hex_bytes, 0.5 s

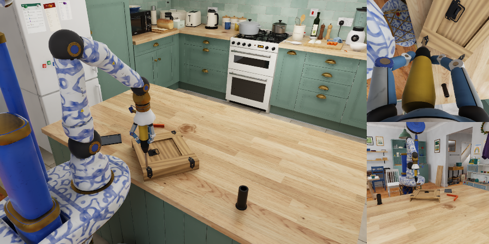R -159 647 998, 4 100 2, 96 -5 27, 27, tips 0 -36 146, 13 6 145, -14 5 146. Base. Camera 868, 0 49 87, 100 0 0

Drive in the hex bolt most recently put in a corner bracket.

800800800800800800E9780080080080280A80D800800800801BEA7F9
